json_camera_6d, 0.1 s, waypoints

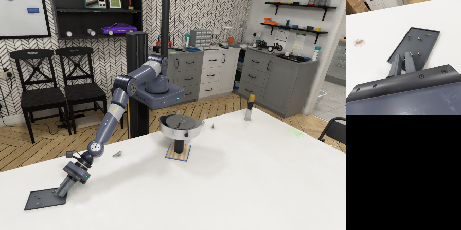R -465 321 961, -52 75 -41, -82 -31 49, 12. Base. Camera 776, 5 -88 -46
{"arm": {"position": [-0.465, 0.321, 0.961], "rotation": [-0.239, -0.586, -0.774, -0.819, -0.307, 0.486], "gripper": 0.012}, "base": [0.000, 0.000, 0.000]}

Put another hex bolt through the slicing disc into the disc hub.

{"arm": {"position": [-0.465, 0.327, 0.965], "rotation": [-0.243, -0.589, -0.771, -0.814, -0.309, 0.493], "gripper": 0.012}, "base": [0.000, 0.001, 0.000]}
